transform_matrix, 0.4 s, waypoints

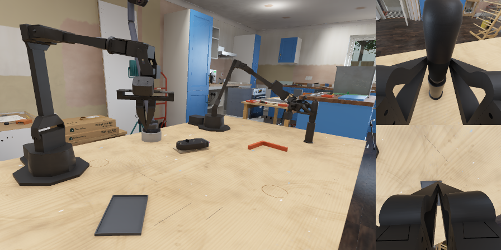R 356 -314 186, 0 0 -100, 68 74 -1, 0. L 589 609 157, 87 -32 -38, -35 -94 0, 32. Camera 836 -689 337, -64 74 -23, 75 66 4
right matrix: -0.737 0.675 -0.004 0.356 0.675 0.737 -0.003 -0.314 0.001 -0.005 -1.000 0.186; gripper: 0.000
left matrix: 0.353 -0.348 0.868 0.589 -0.128 -0.937 -0.324 0.609 0.927 0.003 -0.375 0.157; gripper: 0.032

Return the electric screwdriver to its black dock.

right matrix: -0.740 0.673 -0.003 0.357 0.673 0.740 -0.002 -0.313 0.001 -0.004 -1.000 0.186
left matrix: 0.353 -0.348 0.868 0.589 -0.128 -0.937 -0.324 0.608 0.927 0.003 -0.375 0.156; gripper: 0.056
